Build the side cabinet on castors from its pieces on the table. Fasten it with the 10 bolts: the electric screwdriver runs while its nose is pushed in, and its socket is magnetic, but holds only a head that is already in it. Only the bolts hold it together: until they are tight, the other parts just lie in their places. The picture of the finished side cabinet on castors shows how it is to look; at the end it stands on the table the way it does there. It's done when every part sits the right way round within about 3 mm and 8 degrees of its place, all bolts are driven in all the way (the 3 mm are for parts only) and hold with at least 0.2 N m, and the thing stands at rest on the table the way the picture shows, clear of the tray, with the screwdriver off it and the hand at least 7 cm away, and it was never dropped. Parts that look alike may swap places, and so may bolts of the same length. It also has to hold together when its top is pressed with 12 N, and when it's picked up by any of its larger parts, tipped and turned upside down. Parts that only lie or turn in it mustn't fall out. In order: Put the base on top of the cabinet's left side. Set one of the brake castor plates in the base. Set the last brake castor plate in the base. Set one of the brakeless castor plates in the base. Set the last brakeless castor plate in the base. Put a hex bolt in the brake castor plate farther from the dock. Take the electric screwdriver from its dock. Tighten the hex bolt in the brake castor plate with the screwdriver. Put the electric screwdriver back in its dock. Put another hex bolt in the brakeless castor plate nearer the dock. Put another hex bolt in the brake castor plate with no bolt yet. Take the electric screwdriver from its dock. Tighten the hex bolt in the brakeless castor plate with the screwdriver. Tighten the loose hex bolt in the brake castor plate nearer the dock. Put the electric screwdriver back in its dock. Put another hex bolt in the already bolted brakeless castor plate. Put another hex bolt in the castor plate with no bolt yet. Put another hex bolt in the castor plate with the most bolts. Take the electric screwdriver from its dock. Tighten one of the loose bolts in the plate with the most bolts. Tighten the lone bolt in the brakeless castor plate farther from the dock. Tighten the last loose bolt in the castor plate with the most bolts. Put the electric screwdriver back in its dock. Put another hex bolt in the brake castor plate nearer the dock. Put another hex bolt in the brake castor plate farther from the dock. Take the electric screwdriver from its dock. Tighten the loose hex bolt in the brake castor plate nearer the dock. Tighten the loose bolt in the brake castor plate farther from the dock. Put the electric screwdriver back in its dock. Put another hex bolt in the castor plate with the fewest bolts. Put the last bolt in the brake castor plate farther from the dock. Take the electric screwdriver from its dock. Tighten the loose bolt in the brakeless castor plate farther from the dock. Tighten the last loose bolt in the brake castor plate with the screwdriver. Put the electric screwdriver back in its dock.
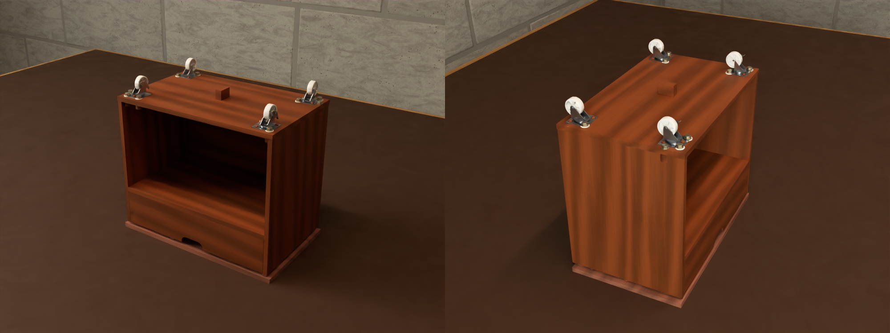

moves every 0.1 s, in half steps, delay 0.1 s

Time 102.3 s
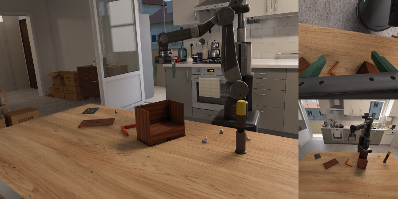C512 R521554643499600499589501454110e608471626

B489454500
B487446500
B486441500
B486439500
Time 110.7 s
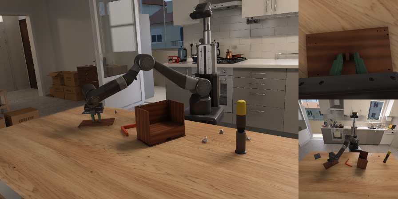C512 R407616638499591541600501500026e491527630

hold
R503500502500500500474
hold
R503498500
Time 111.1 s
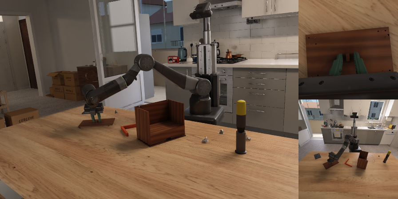C512 R407616639499591541600501500026e491527630

hold
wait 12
R502496501
R502488501
R502474501e499478502
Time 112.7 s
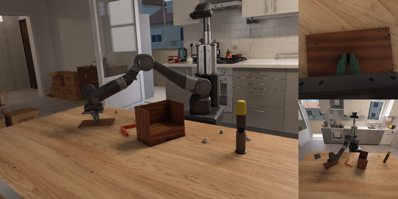C512 R407616639499591541600501500007e491527630

R503460500e497462500
R503450500e497452500
R503446500e497446500
R502436501e497438500
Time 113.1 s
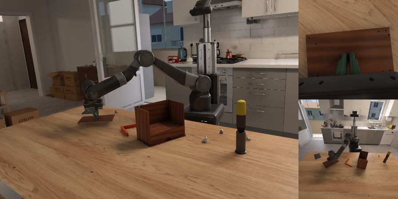C512 R407609639499591541600501500007e491520630

R502432501e496432499
R502430501e494426498
R502432501e490424497
R502438501e488424496
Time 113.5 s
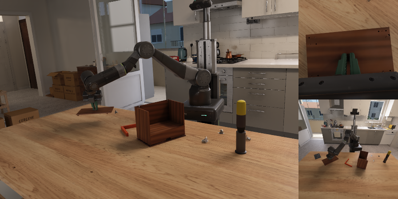C512 R407594639499591541600501500007e492508630

R503444500e485426493
R501454498e484432495
R500464500e482442494
R502478501e484456495
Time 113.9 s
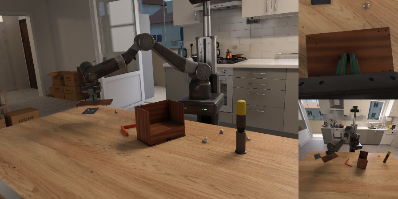C512 R408582639498591541600502500007e493497631

R502490501e485472496
hold
hold
hold
